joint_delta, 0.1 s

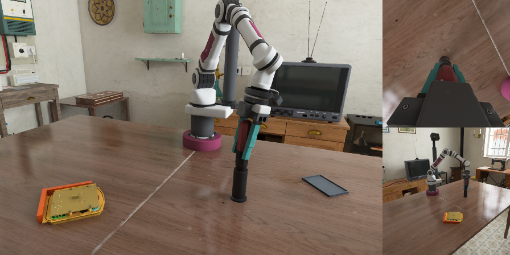R joints -39 34 91 -32 66 69, 368 237 148, 11 -17 -98, -65 -76 6, 34. Camera 1018 343 416, -89 -34 -30, -37 93 2

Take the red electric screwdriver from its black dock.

R500495499501503497466
